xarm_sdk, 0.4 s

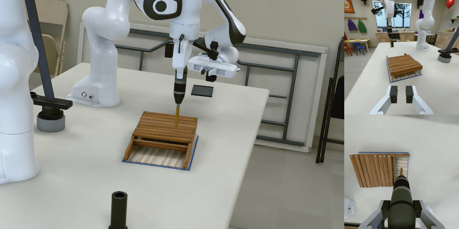R 488 -113 309, 0 1 -100, 12 -99 -1, 37. L 488 343 194, -20 -98 -7, -98 20 0, 14. Camera 830 -1692 751, -21 92 -34, 97 25 8
right.set_servo_cartesian([488.4, -113.5, 308.7, -179.5, -0.3, 6.6])
right.set_gripper_position(388)
left.set_servo_cartesian([487.8, 342.9, 193.8, 175.8, -86.2, -97.5])
left.set_gripper_position(145)

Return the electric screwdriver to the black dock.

right.set_servo_cartesian([480.9, -212.6, 310.7, -179.8, -0.2, 6.5])
right.set_gripper_position(13)
left.set_servo_cartesian([487.8, 342.8, 193.9, 175.6, -86.1, -97.4])
